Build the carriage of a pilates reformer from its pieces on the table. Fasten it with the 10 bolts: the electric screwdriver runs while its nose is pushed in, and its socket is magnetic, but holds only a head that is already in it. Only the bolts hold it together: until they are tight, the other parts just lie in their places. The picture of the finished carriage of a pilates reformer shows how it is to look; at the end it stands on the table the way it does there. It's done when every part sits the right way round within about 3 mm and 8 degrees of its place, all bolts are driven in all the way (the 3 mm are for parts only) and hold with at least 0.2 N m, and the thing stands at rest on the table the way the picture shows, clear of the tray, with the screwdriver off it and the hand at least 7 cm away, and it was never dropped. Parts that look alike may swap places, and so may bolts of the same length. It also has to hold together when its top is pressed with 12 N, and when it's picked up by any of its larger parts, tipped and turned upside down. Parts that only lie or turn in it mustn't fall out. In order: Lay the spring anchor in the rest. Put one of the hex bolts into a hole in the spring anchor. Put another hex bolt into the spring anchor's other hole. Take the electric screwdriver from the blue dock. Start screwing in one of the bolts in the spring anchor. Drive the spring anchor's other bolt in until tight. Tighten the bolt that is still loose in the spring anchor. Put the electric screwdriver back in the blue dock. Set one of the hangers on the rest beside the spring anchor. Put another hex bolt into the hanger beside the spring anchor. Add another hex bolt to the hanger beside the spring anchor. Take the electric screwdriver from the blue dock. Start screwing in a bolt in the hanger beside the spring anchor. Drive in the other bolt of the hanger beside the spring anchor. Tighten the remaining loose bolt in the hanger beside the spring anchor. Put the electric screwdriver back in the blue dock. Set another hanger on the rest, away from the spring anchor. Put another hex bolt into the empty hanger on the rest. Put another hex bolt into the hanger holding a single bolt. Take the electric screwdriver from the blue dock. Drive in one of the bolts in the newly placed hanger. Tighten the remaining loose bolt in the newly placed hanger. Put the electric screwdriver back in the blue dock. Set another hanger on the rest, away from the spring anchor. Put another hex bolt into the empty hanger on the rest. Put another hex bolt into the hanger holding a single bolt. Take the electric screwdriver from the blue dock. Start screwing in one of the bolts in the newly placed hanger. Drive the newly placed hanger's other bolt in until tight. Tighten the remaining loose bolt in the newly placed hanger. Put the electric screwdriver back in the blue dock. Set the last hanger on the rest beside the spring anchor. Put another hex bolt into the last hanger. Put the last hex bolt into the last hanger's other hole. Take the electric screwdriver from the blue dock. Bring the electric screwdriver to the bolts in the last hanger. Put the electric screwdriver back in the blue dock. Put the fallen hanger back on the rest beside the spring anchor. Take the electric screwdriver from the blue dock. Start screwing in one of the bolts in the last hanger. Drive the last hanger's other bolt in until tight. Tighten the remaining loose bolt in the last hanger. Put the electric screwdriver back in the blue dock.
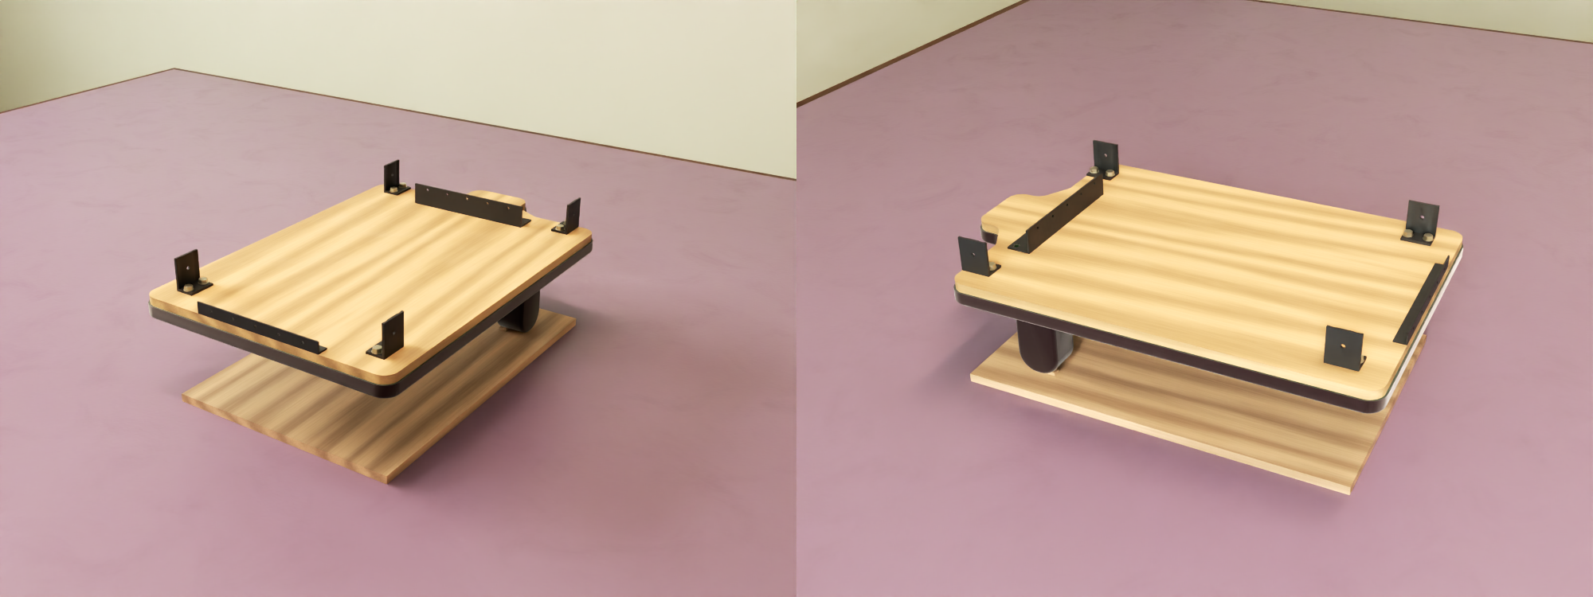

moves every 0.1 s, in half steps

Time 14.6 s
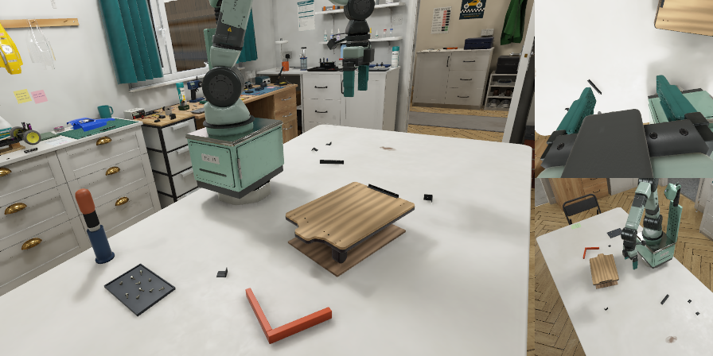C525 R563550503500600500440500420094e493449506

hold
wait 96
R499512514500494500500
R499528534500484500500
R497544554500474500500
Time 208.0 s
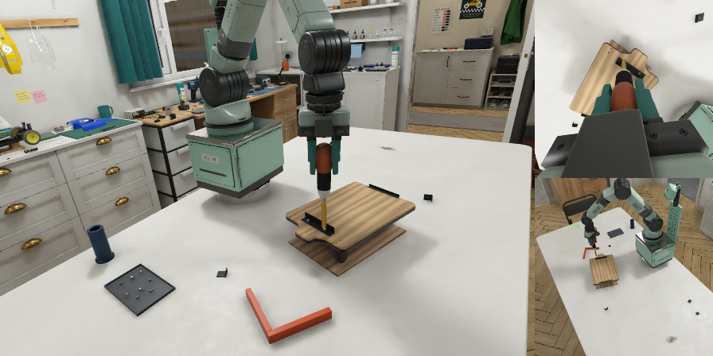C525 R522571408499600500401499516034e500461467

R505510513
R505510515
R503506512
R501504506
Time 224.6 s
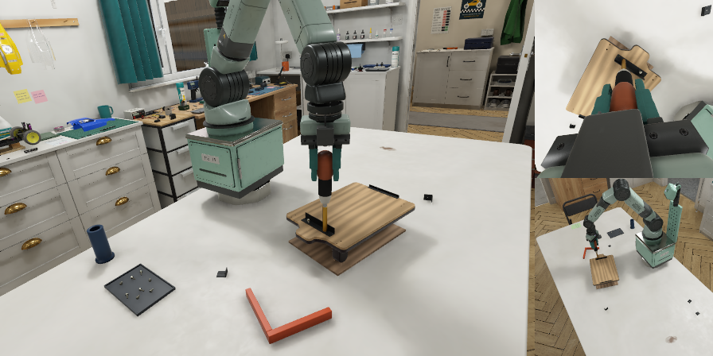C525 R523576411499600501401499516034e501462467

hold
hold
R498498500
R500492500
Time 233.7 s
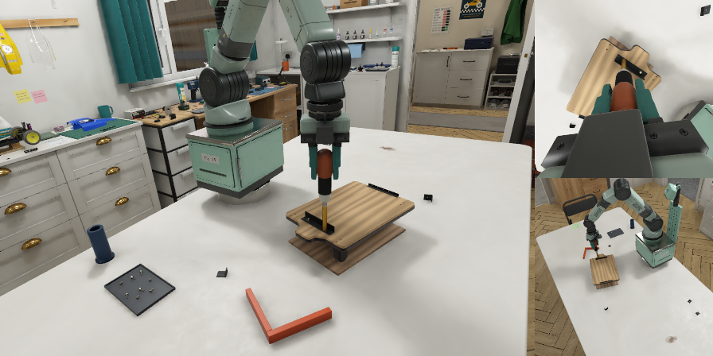C525 R523575412499600500401499516034e501462468

hold
hold
hold
hold
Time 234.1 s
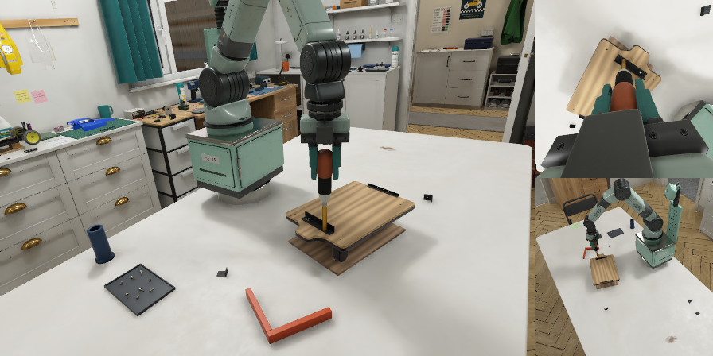C525 R523575412499600500401499516034e501462468

hold
hold
R500502500
R500510500
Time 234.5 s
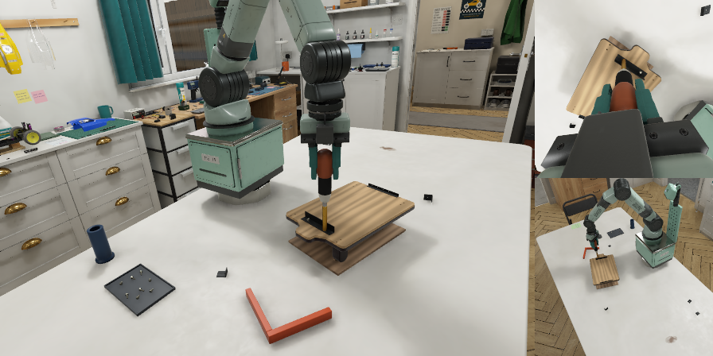C525 R523575412499600500401499516034e501462467

R500514500
R500508500
R500502500
R500496500
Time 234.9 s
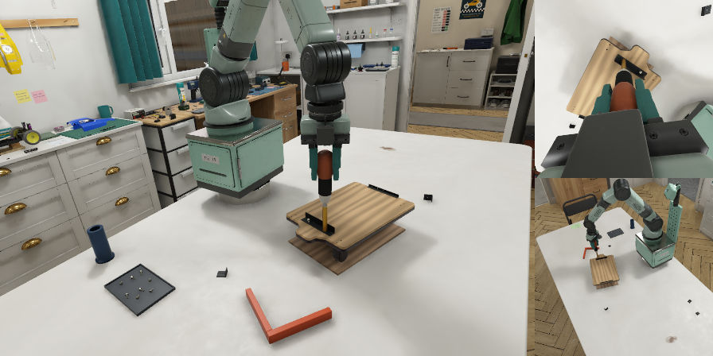C525 R524576412499600500401499516034e501462467

R500494500
hold
hold
hold
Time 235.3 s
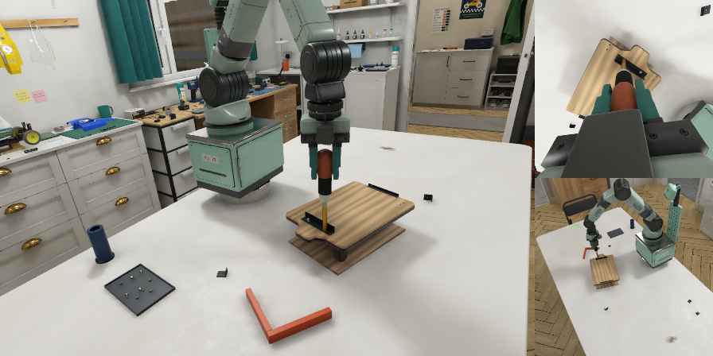C525 R524575412499600500401499516034e501462468

hold
hold
hold
hold
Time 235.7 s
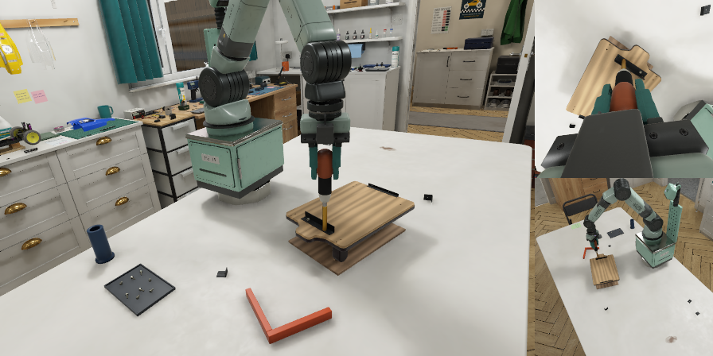C525 R524575412499600500401499516034e501462468

hold
hold
hold
hold
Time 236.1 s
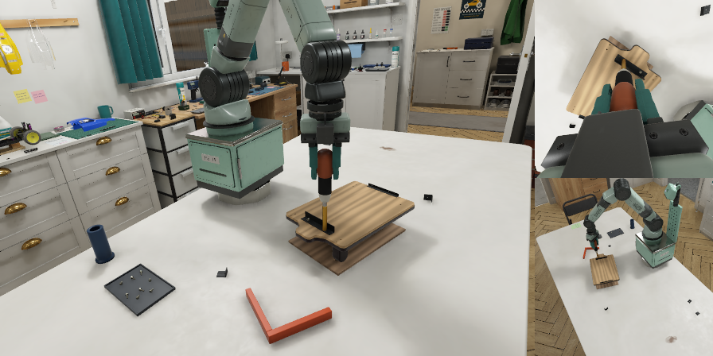C525 R524575412499600500401499516034e501462468

hold
hold
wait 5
R500502500
R500510500
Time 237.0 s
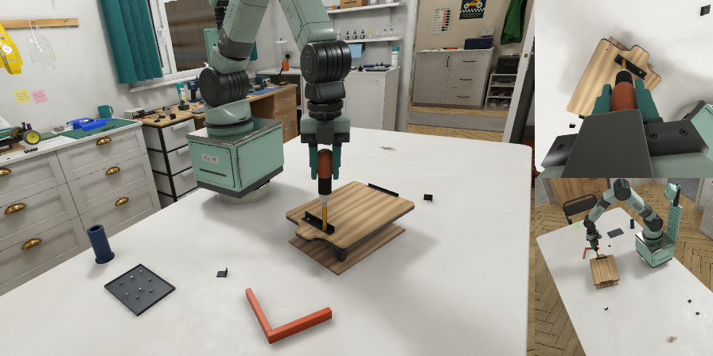C525 R524575412499600500401499516034e501462468

R500514500
R500510500
R500502500
R498496498
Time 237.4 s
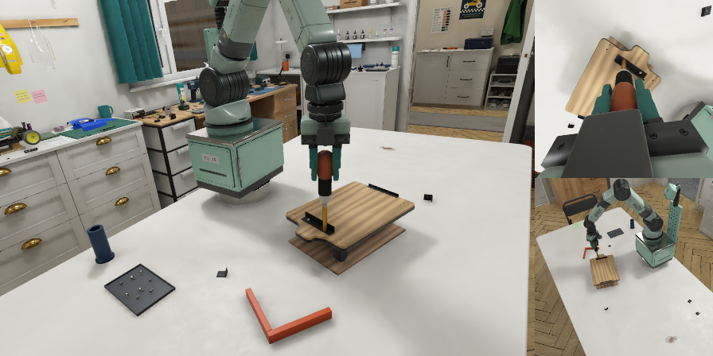C525 R524576412499600501401499516034e501462467

R498494498
hold
hold
hold
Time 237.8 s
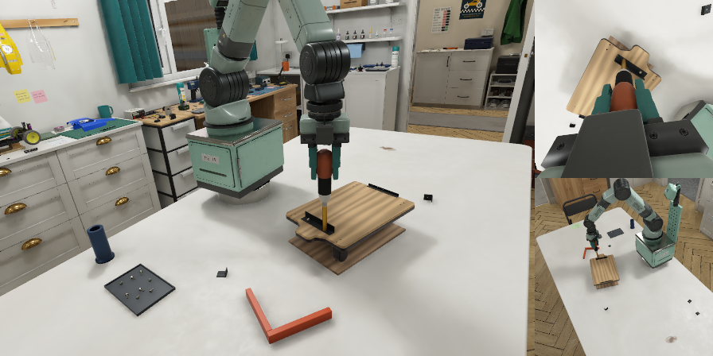C525 R523575412500600501401500516034e501462467

hold
hold
hold
hold
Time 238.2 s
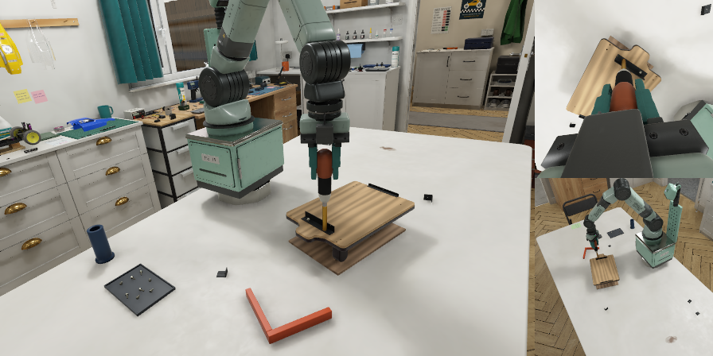C525 R523575412500600501401500516034e501462467

hold
hold
hold
hold
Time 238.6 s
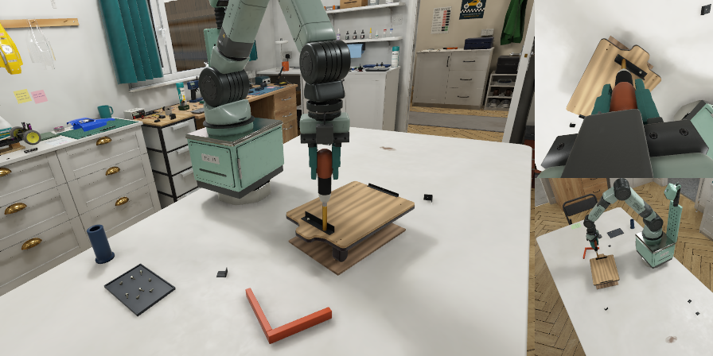C525 R523575412500600501401499516034e501462467

hold
hold
hold
hold
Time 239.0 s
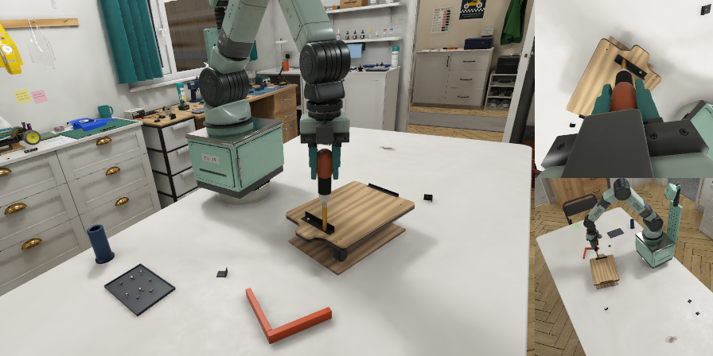C525 R523575412500600501401499516034e501462467

hold
hold
hold
R500498500
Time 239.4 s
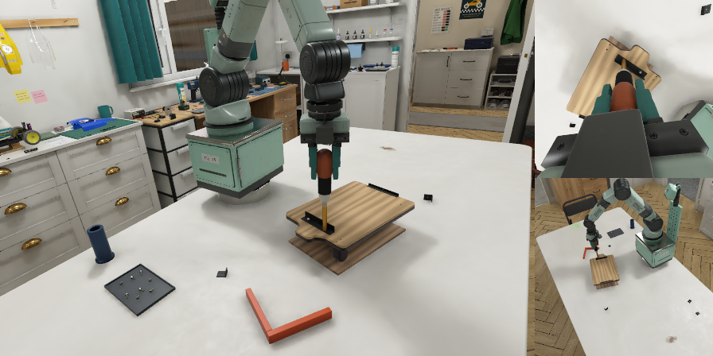C525 R523575412500600501401499516034e501462467

hold
R500496500
R500496500498496500500
R500494500
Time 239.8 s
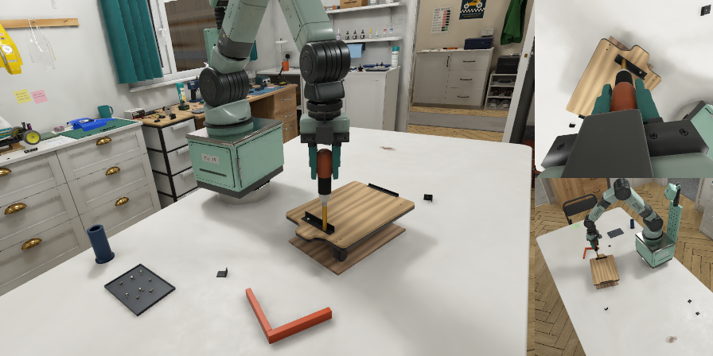C525 R523575412500600500401500516034e501461468

hold
hold
R500496498500502500500
R500498500500504500500
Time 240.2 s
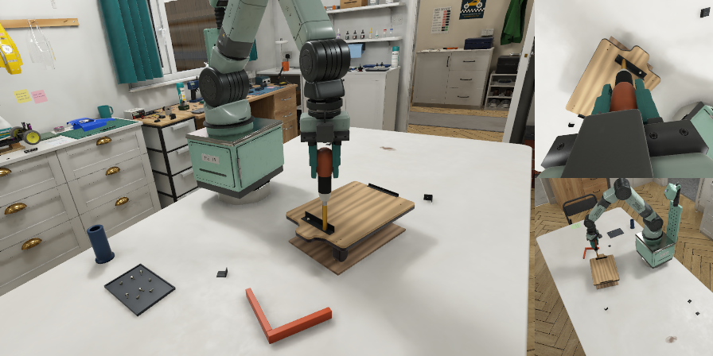C525 R523575412500600500401500515034e501461468

hold
hold
R500498500
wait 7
R500496500
R500488500
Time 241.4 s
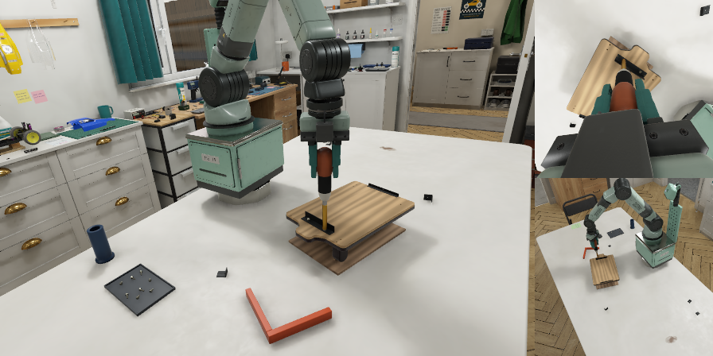C525 R523574412500600500401500516034e501461468

R500476500
R500464500
R498458502
R487464511
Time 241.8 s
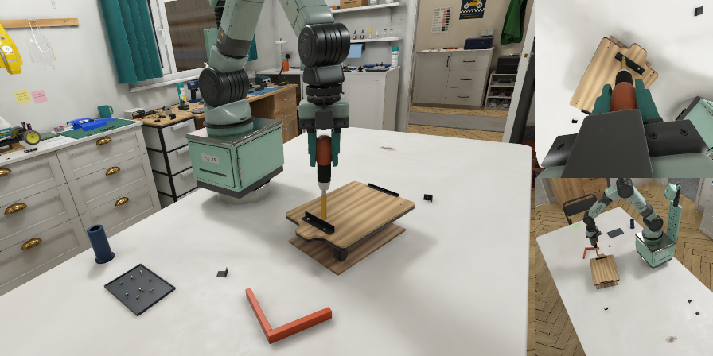C525 R523567412500600500401500516034e498459471

R475476526
R465498535
R460516536
R469526527
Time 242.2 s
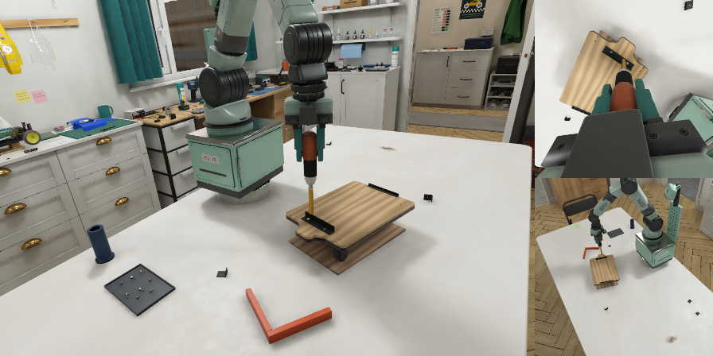C525 R516568419500600500401500516034e494455476

R487526513
R496518504
hold
hold
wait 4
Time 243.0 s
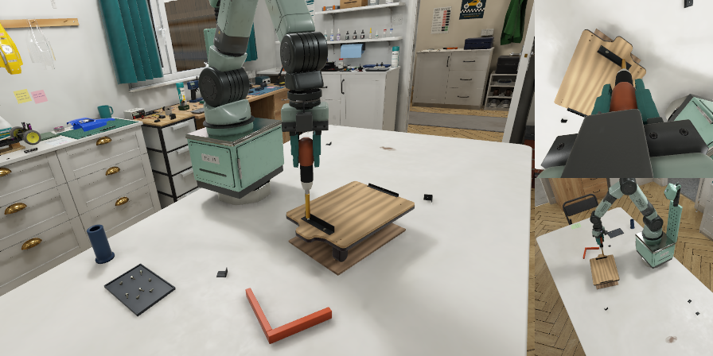C525 R515571420500600500401500516034e494455475

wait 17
R501502506
R503506514
R502508516
R503506514
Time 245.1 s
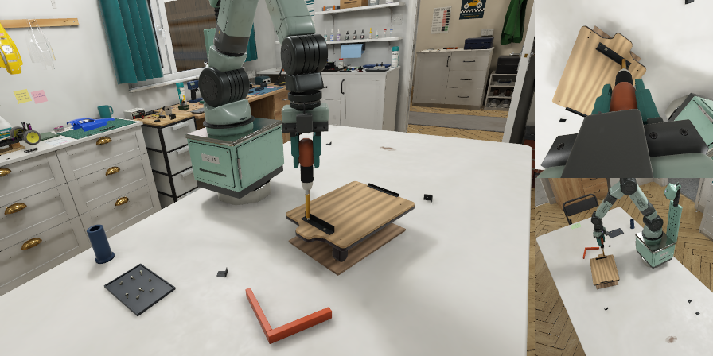C525 R515572422500600500401500516034e494455475

R501506510
R502504504
R500504500
R500502498
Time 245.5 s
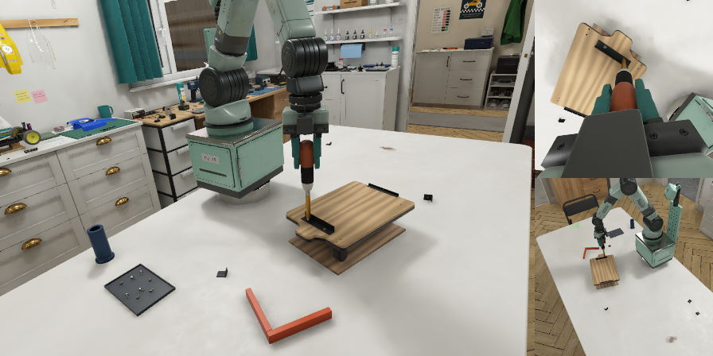C525 R515574424499600500401500516034e495455475

R500504500
R500506500
R500508500
R500508500
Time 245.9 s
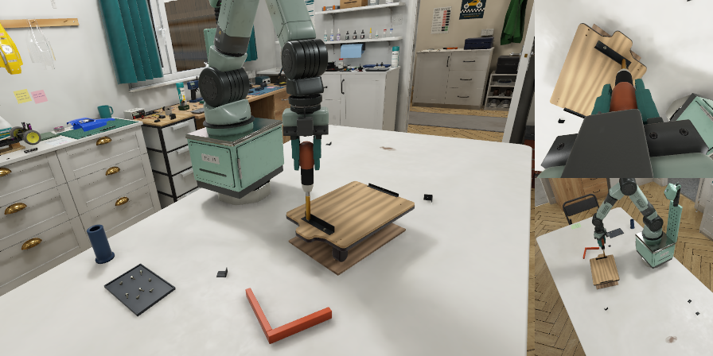C525 R515575423499600500401499516034e495456475

R500506500
hold
R500502502
R500498502
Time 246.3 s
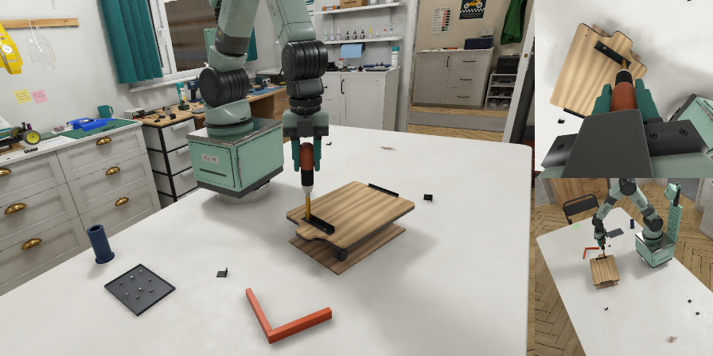C525 R515575423499600500401500516034e495456475

hold
R500498500
hold
hold
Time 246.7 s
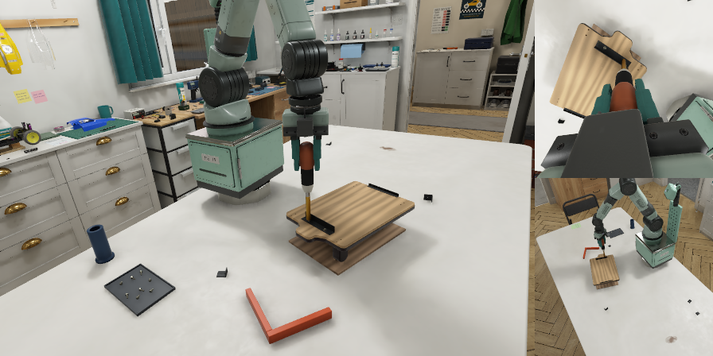C525 R515575423500600500401500516034e495456475

hold
hold
hold
hold
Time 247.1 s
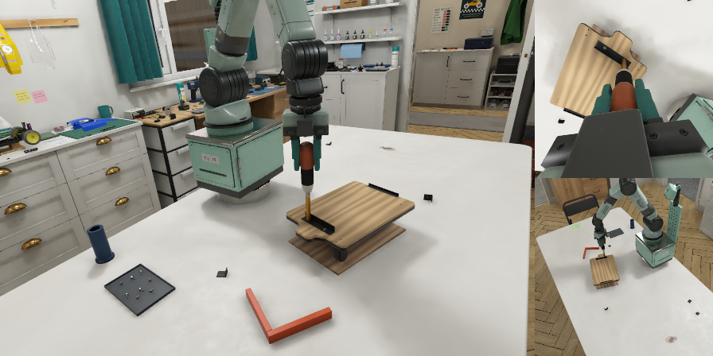C525 R515574423499600500401500516034e495456475

hold
hold
R500504500
R500512500
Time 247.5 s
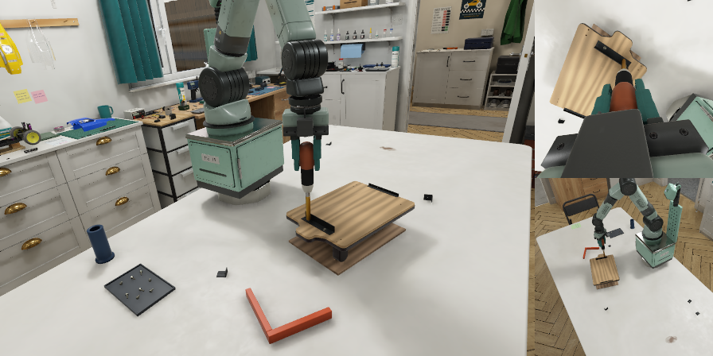C525 R515575423499600500401500516034e495456475

R498512500
hold
R498506502
hold
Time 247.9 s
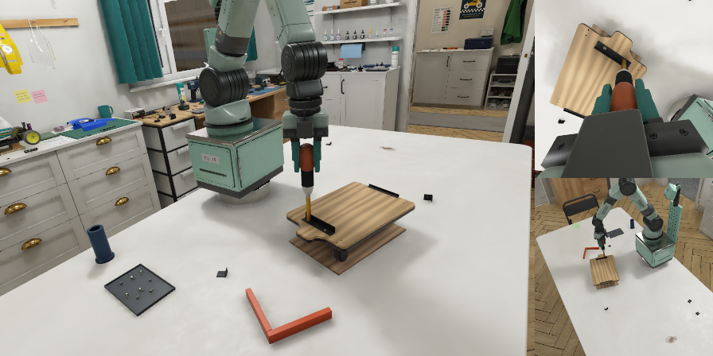C525 R515575423500600500401500516034e495456474

hold
hold
hold
hold
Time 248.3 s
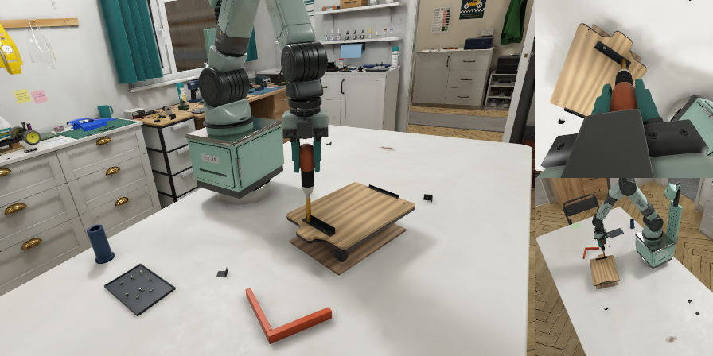C525 R515576423500600500401500516034e495456474

R498500500
R498492500
R498492500
hold
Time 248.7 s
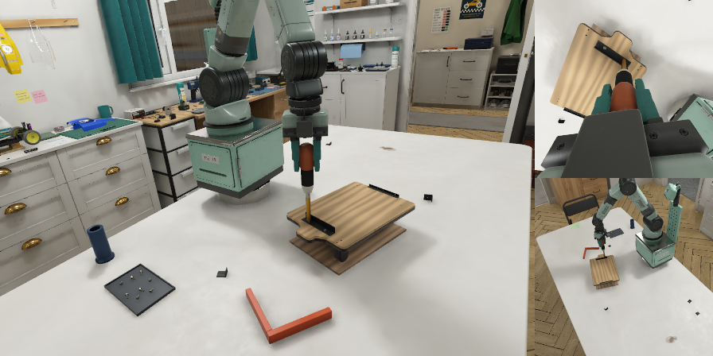C525 R515575423500600500401500516034e495456474

R500496500
hold
hold
hold
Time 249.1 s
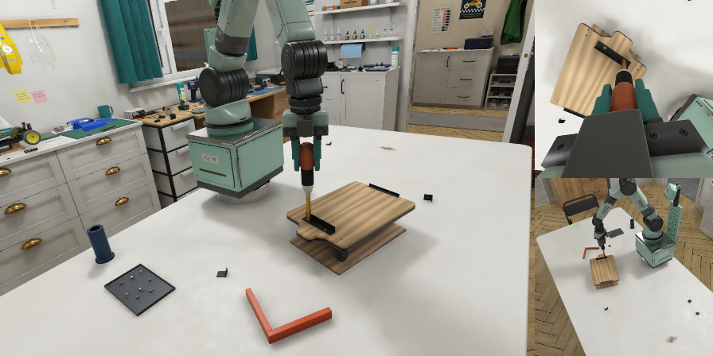C525 R515575423500600500401500516034e495456475

hold
hold
hold
hold
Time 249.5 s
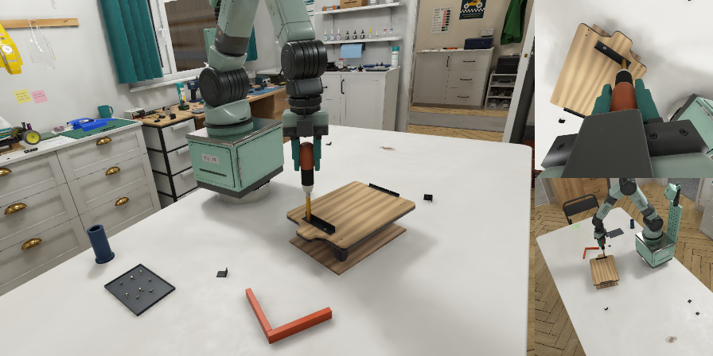C525 R515575423500600500401500516034e495456475

hold
hold
hold
hold
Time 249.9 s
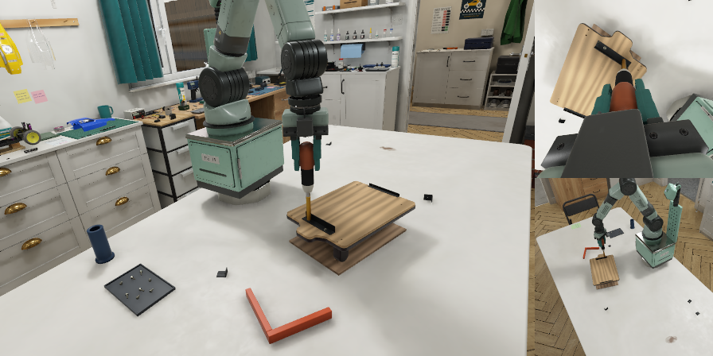C525 R515575423500600500401500516034e495456475

hold
hold
hold
hold
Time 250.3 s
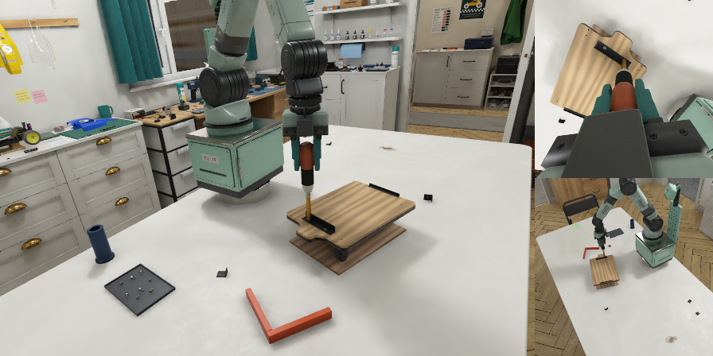C525 R515575423500600500401500516034e495456475

hold
hold
hold
R500506500
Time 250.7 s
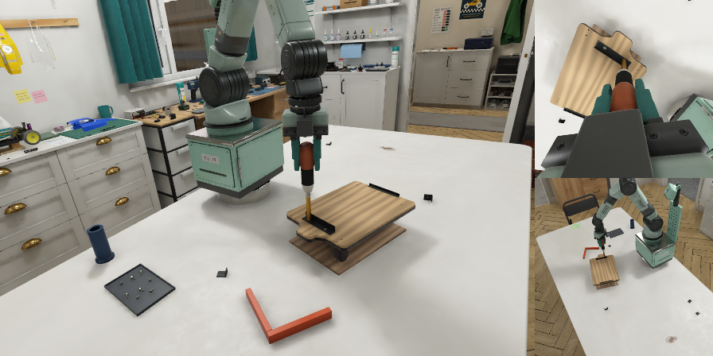C525 R515575423500600500401500516034e495456475

R500512500
R500512500
hold
R500508502
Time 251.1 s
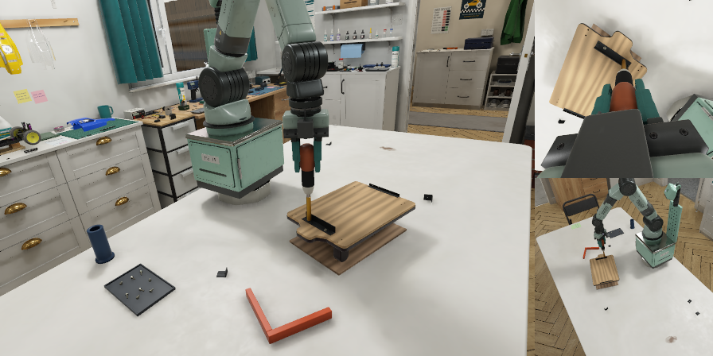C525 R516575423500600500401500516034e495456474

hold
hold
hold
hold
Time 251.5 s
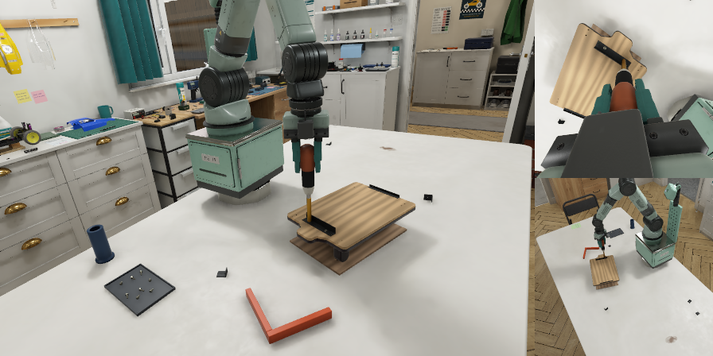C525 R516576423500600500401500516034e495456474

R498504500
R498498500
R498490500
hold
